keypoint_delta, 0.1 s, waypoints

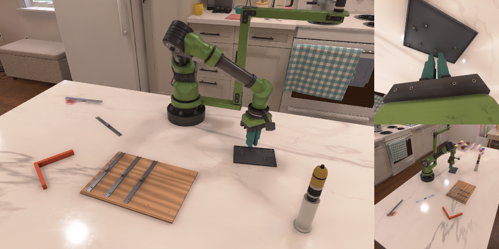R 232 596 804, -3 100 5, -91 0 -42, 11. Camera 632, 0 54 84, 100 1 0

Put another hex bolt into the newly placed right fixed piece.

R504504492
